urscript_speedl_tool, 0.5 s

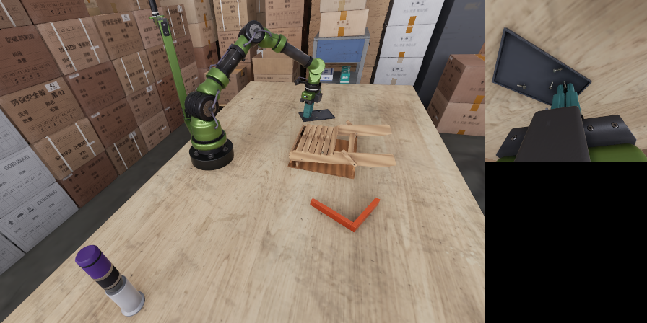R 264 488 986, -8 99 7, -68 0 -73, 7. Camera 504, -6 60 80, 100 10 0

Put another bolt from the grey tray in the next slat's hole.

speedl(in_tool([-0.003, 0.000, -0.045, 0.00, -0.01, 0.01]), a=5)
rq_move(255)
